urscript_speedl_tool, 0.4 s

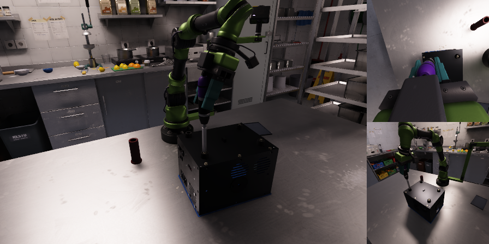R 46 177 500, -35 92 -17, -40 2 92, 34. Camera 524, -1 42 91, 100 3 0

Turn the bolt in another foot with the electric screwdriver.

speedl(in_tool([0.003, 0.011, -0.025, 0.00, 0.00, 0.00]), a=5)
rq_move(255)
